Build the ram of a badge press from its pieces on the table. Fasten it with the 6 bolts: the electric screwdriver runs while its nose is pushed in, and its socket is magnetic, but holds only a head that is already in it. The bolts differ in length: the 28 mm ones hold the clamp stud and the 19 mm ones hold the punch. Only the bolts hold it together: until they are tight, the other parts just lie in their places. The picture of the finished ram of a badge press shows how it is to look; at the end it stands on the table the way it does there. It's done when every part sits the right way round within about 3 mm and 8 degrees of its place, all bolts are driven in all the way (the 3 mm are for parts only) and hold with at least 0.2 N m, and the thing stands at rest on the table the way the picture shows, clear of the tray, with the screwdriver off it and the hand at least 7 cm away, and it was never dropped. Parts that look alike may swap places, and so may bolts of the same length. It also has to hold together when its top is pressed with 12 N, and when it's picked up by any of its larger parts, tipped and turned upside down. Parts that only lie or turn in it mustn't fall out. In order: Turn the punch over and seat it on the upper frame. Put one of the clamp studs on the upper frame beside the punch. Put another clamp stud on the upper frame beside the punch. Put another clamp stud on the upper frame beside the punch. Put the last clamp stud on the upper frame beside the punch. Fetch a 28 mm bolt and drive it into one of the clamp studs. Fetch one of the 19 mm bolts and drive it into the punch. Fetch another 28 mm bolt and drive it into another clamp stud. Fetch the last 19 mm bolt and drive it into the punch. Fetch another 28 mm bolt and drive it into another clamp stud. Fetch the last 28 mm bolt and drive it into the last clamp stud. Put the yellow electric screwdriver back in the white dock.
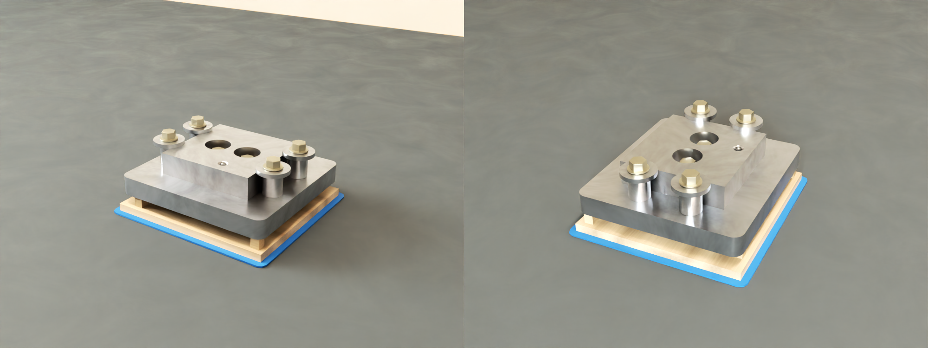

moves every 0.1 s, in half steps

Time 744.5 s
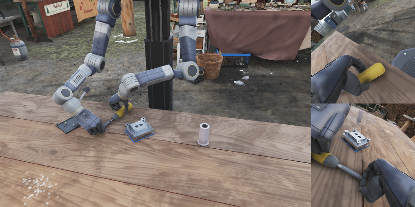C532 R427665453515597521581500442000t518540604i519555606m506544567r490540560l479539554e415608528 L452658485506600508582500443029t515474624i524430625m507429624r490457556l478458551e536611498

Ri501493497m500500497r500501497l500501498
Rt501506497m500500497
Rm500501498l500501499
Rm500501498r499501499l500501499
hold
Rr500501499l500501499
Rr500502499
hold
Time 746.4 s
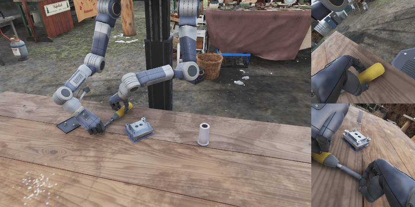C532 R427665453515597521581500442000t518540605i519555607m506545563r490543556l478542551e415608529 L452658485505600508582500443029t514474624i523430625m506429624r490457556l478458551e536612499

L510498513
R500498500498500500500 L510498515
Rt500507496 L507496509
L505496505m500515494
Lt503467487
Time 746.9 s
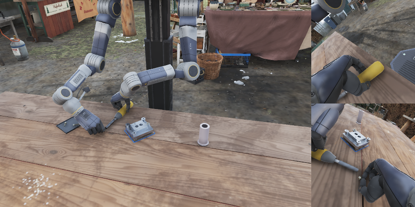C532 R427665453515597520581500442000t518540605i519555607m506545563r490543556l478542551e415608529 L453658488506600508582500443029t518474624i523429625m506430624r490457556l478458551e538613501

hold
Lt502467487
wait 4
Lt501467486
hold
Lt501467487
Lt501467487
hold
hold
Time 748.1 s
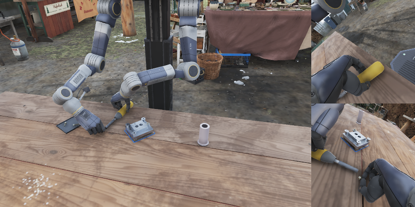C532 R427665453515597520581500442000t518540605i519555607m506545563r490543556l478542551e415608529 L453658488506600508582500443029t517474624i523429625m506430624r490457556l478458551e538613501

Lt500467487
hold
hold
hold
hold
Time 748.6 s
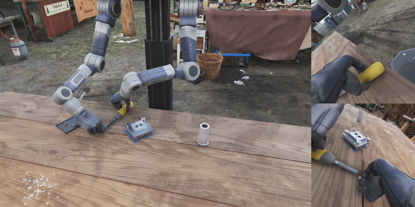C532 R427665453515597520581500442000t518540605i519555607m506545563r490543556l478542551e415608529 L453658488506600508582500443029t516474624i523429625m506430624r490457556l478458551e538613501

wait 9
Lt501467487m500515495
hold
hold
Lm499516494
hold
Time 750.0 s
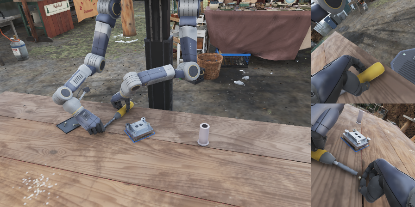C532 R427665453515597520581500442000t518540605i519555607m506545563r490543556l478542551e415608529 L453658488506600508582500443029t515474624i523429625m507429625r490457556l478458551e538613501

hold
Rt500506497i502493496
hold
hold
Ri500493496
hold
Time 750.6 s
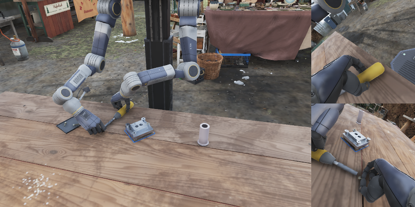C532 R427665453515597520581500442000t518540605i520555607m506545563r490543556l478542551e415608529 L454658488506600508582500443029t515474624i523429625m507429625r490457556l478458551e538613501

hold
hold
hold
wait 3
Ri502493495
hold
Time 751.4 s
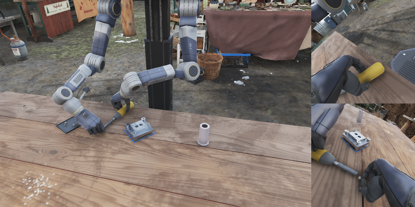C532 R427665453515597520581500442000t517540605i519555607m506545563r490543556l478542551e415608529 L454658488506600508582500443029t515474624i523429625m507429625r490457556l478458551e538613501

hold
hold
Lt503467487
L502496502
L502494504
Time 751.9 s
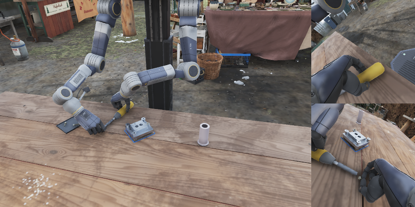C532 R427665453515597520581500442000t518540605i520555607m506545563r490543556l478542551e415608529 L454658488506600508582500443029t515474624i523429625m507429625r490457556l478458551e538613501

Rt500504498i500495497 L500490504
Rt500501499i500499499 L500482502
Rt500499500i500501500 L502472502
Rt500497500i500503500 L502462502
R502496502t500499500i500501500 L502454502i499516496
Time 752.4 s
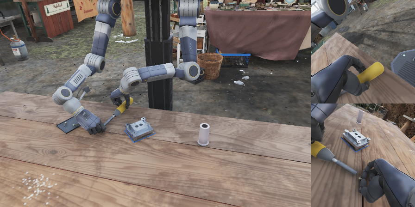C532 R427665453515597520581500442000t517539605i520557607m506545563r490543556l478542551e415608529 L454651488506600508582500443029t514474624i523429625m507429625r490457556l478458551e538612501

R502492502t500494500i499506500m500499503r500498502l500499502 L500448502
R502486502t500494501m500499506r500499504l500499503 L504448500502498502500
R502478502i498504500r500498507l501497504 L513450494506494503500m499517493
R506468501t500497501i499502500m500500506l501499505 L524454485511488507500
R512462497502502498500t500498501m500500506r500500504 L537458476515482508500
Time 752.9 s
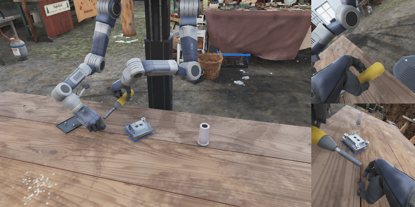C532 R428660453515597520581500442005t517532606i518562607m506544570r490541563l479539556e415608529 L457638486501599514585506448029t514474624i524430625m507429625r490457556l478458551e539612499

R519462492504504496500t500498500i499502500m500500505r500500502l500500503 L547462470519478510500e530508515
R525462491503506494500t500498500m500500502r500500502 L551464468521476512500t504468487
R529464491505508493500t500498500i499502500m500500501l500500502 L552464466522474514500
R531466490505510493500m500500501r500500502 L552462466524474513500
R531466488505510493500t500498500r500499501 L552462464524474513500t505467487
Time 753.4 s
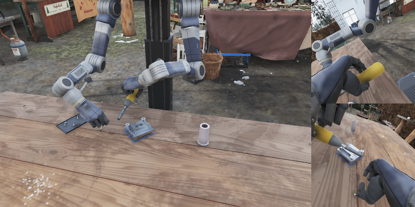C532 R434651450521595523577498437009t517530606i518564607m506543574r490541565l478539559e417608527 L469630478486594531593523470029t514474624i524430625m507429625r490457556l478458551e546615506

R533466488505510493500i500501500 L554464464524474513500
R535466486503510492500 L554466465524474513500
R535468486503510492500 L555468469523474511500
R533470488505510491500 L553470470523472511500
R535470486505510491500 L555470469524472513500
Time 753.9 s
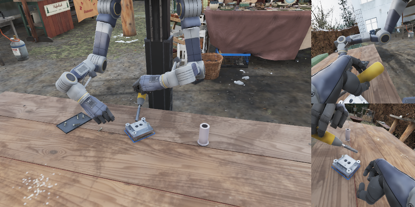C532 R444643446530592525571496429011t517529606i518565608m506543574r490540566l478540559e419607525 L483621469465582545592538502029t515474624i524429625m507429625r490457556l478458551e549616511

R535472486505510491500 L557472469524474513500
R537474490505510493500 L555474469524474513500
R537476492505510493500 L551474468524472513500
R537478492505510491500 L551476470524472513500
R537478488505512491500e503496492 L553478472524474513500i497517495
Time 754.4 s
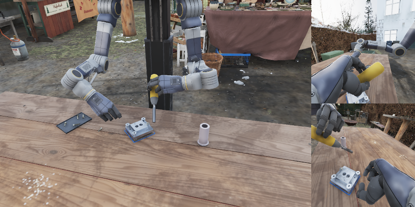C532 R455635442541588526562494422011t517529606i518565608m506543574r490540566l478540559e421607523 L498613459440563549580546538029t515474624i524429625m507429625r490457556l478458551e550617514

R538478483505512491500 L553478474524474513500
R538480481505510491500 L553476472524472513500
R536480484505510491500 L553476470524470513500
R535478488505510491500 L553478470524472513500
R537476490505512491500 L553476470524472513500
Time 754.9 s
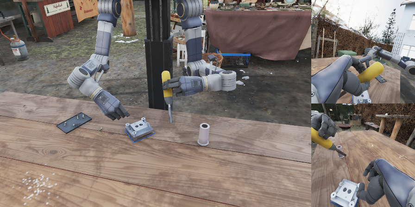C532 R466629437550583526554494416011t517529606i518565608m506543574r490540566l478540559e424606520 L512607451421543543560543567029t515474624i522429625m506430624r490457556l478458551e551617516

R539476491505512491500 L553476470524472513500
R539478489505512491500 L555480469524472515500e511500505
R539478487505510491500 L555482471524472515500
R541478485505510491500 L555482469526470513500
R539478485505512491500 L553482470526470513500
